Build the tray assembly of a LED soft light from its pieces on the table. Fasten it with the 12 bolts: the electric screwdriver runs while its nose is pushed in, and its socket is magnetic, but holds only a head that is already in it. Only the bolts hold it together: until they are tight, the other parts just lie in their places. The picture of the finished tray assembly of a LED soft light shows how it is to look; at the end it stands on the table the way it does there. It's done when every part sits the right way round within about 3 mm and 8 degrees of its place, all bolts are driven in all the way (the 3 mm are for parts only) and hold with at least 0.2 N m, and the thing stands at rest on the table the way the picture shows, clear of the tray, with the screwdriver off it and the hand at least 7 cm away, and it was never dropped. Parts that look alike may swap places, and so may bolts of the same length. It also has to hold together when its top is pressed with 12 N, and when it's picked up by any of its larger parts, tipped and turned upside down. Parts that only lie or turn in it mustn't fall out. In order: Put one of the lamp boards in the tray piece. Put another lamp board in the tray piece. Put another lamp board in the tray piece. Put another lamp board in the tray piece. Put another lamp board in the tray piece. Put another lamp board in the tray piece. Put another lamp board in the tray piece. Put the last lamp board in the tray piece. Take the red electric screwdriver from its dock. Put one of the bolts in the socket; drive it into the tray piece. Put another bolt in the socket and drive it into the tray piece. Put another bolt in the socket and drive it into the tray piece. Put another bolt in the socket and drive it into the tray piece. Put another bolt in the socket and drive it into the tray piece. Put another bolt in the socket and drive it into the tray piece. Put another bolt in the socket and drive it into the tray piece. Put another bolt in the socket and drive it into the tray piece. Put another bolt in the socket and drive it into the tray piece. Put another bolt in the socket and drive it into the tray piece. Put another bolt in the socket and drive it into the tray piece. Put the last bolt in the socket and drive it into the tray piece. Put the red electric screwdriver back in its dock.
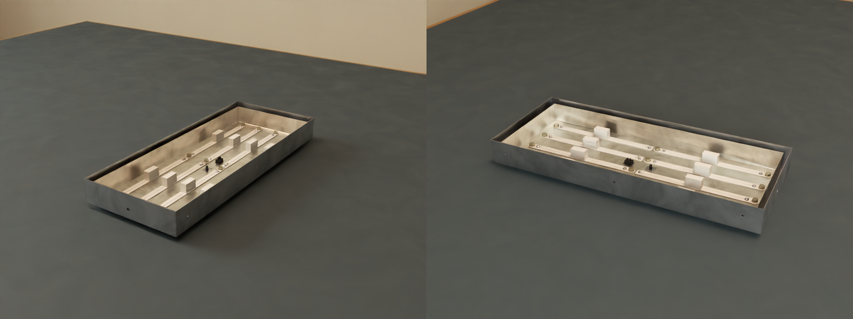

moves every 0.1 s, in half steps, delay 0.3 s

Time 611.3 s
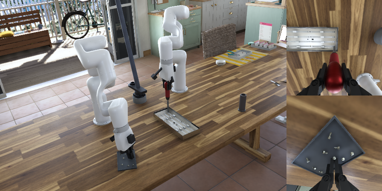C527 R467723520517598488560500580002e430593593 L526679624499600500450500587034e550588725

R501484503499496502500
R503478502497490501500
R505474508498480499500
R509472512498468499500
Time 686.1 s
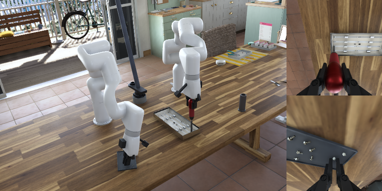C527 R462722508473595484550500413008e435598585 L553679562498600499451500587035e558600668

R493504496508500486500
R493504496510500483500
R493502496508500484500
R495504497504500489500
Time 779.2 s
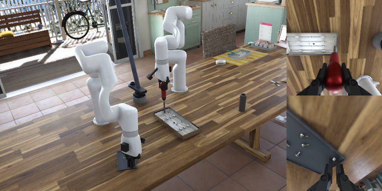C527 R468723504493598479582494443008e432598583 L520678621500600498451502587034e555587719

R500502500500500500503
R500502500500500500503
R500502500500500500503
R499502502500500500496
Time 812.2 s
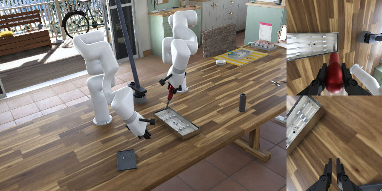C527 R490713545545588516467533412010e427589603 L531673601480592534455460580034e554592683

R489498475522556518500
R490500473522558518500
R490500470520560517500
R490500470520560517500
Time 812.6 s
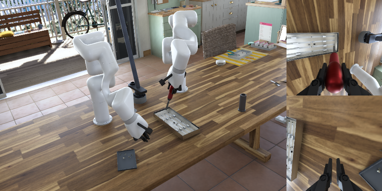C527 R488713540540591514434539436010e427590601 L531673601480592534455460580034e554592683

R489498472517558518500
R489498472517560518500
R489498472516560516500
R490498473516558516500
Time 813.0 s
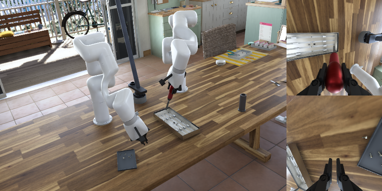C527 R485713533533594512408534483010e428591598 L531673601480592534455460580034e554592683

R489498475514558515500
R489498475514562515500
R488498474512562514500
R489498472510562515500
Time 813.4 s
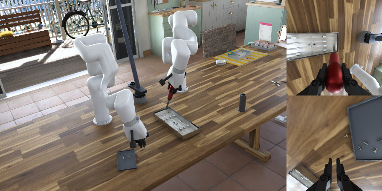C527 R483712527526596510407522529010e430592596 L531673601480592534455460580034e554592683

R489500472510562515500
R492502474509556512500
R493510477507548511500
R495518485504538509500
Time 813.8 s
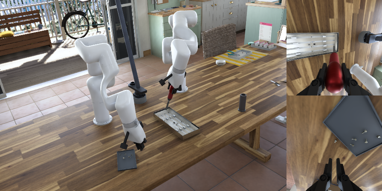C527 R480712521519598508429508570010e432593594 L531673601480592534455460580034e554592683

R499520490503528507500
R499520495501516503500
R501516498500506500500
R503512502
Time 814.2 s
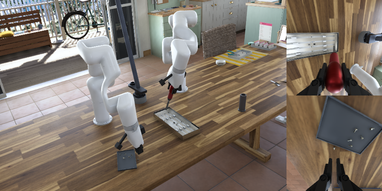C527 R479714517514599507456500590010e435595591 L531673601480592534455460580034e554592683

hold
hold
hold
hold
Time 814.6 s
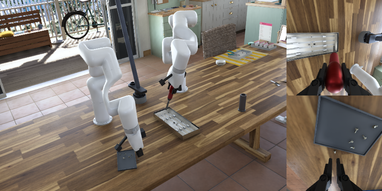C527 R479718517514599507460499592010e436595590 L531673601480592534455460580034e554592683

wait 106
R500504500500498500500
R502510501499492502500
R502518504499486502500
R504524505500482500500
R501526503500484500500
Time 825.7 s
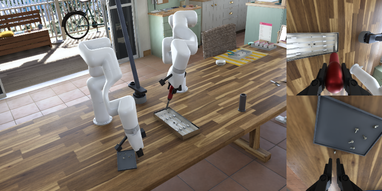C527 R479718517514599507459499591010e436596589 L531673601480592534455460580034e554592683

R502518501
R502512501
R500508500500500500500
R500506500
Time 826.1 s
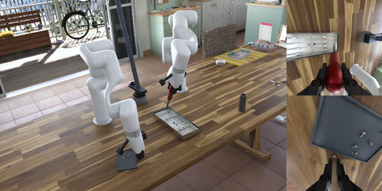C527 R480723517512599508449499586010e437597587 L531673601480592534455460580034e554592683

hold
R499504502
hold
hold
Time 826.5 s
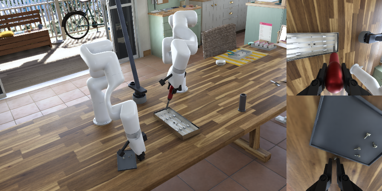C527 R480724517512599508448500586009e438598586 L531673601480592534455460580034e554592683

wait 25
R497504501500500500490
hold
hold
hold
hold
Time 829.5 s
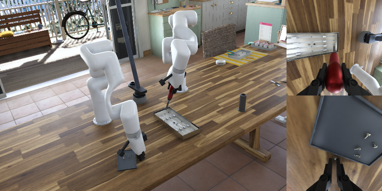C527 R480724517512599508448500586009e438598586 L531673601480592534455460580034e554592683

hold
R499500502
R500494500
R500486500501498498500
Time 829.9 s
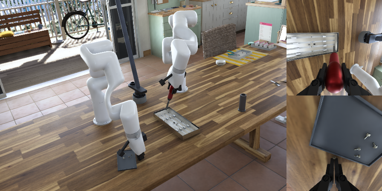C527 R480724517512599508448500586002e438598586 L531673601480592534455460580034e554592683

R503476502499492497500
R504474509499486495500
R506472517498474492500
R504474521496464491500
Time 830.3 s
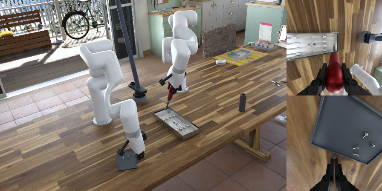C527 R480722518513599508446501584001e437597587 L531673601480592534455460580034e554592683

R508476530494454487500
R507482539491448483500
R507484539491446480500
R509482540488446481500
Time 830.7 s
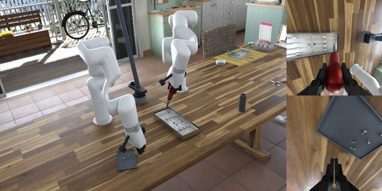C527 R481716523518598509427507568001e433594592 L531673601480592534455460580034e554592683

R506482544485446482500
R505480545484446481500
R506480541484448481500
R507482539484446481500
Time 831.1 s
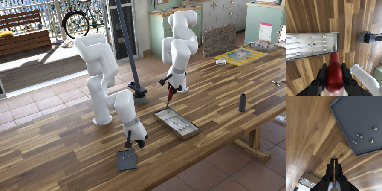C527 R483713530527596510409522536001e429591597 L531673601480592534455460580034e554592683

R510484541482444480500
R510490538479446480500
R512494535477446479500
R515498533477446479500
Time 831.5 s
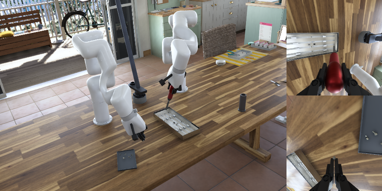C527 R484708541538592511408539489001e425588607 L531673601480592534455460580034e554592683

R517502529477444479500
R518506525476444478500
R519512523474444477500
R522516522472446476500
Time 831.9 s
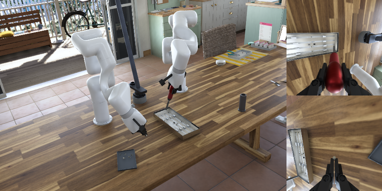C527 R488708548547587513428546448001e423587611 L531673601480592534455460580034e554592683

R524516519471446475500
R522516518469448477500
R524514519468448476500
R523516521467450473500
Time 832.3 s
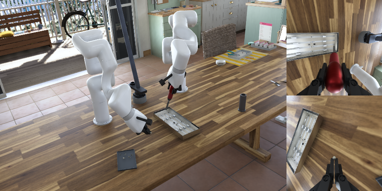C527 R492711552556581517465541416001e425588608 L531673601480592534455460580034e554592683

R522516522465450472500
R518512520468456476500
R515508521472464481500
R510504518477472484500
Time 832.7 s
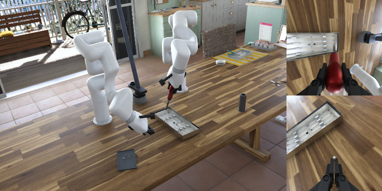C527 R497714557564574520507521402001e428589603 L531673601480592534455460580034e554592683

R506500513484482488500
R503498507492490493500
R501498503497496498500
R500500500
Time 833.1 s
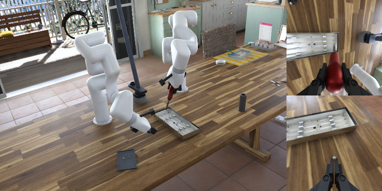C527 R500715561568570522529502404001e429590602 L531673601480592534455460580034e554592683

hold
hold
hold
hold
hold
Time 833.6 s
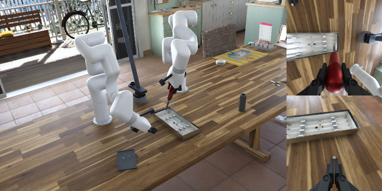C527 R500715561568569522531500405001e429590602 L531673601480592534455460580034e554592683

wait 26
L499496497500496500500
L498492492498492499500
L494486480496484495500
L491482469494472494500
L486478457492462493500
L487474448490454494500
L482470440489448496500
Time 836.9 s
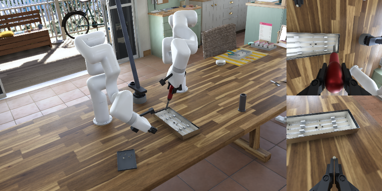C527 R500715561568569522531500405001e429590602 L530671598479593530447463576034e554592683

L483472443490446497500
L482476445491446499500
L483476443490446501500
L486482445491448504500
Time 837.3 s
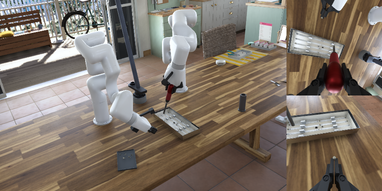C527 R500715561568569522531500405001e429590602 L527666587474595515422470555034e554592682

L484488449491452507500
L483498459494460506500
L486504468497470505500
L491508480498482503500
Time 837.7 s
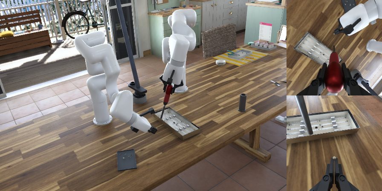C527 R500715561568569522531500405001e429590602 L524661575470595498407471521034e553592682

L495508490498492503500
L495504497
hold
L500498500498500499500
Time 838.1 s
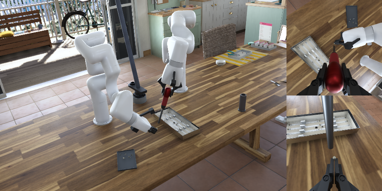C527 R500715561568569522531500405001e429590602 L521663569469594490405469504034e552593680

hold
L500498500500500500500
hold
hold
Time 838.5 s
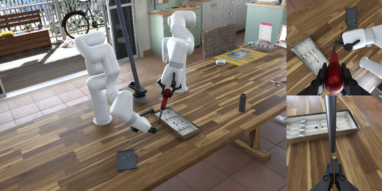C527 R500715561568569522531500405001e429590602 L521663568468594489405468503034e552593681

hold
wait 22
R503490502
R507476504
R509474505
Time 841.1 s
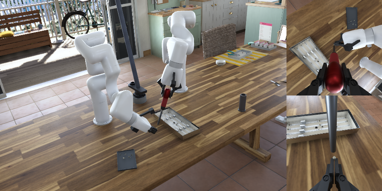C527 R500715561568569522531500405001e429590602 L521663568468594489405469503034e552593680

R505484503
R503490502
R502492501
R502494501
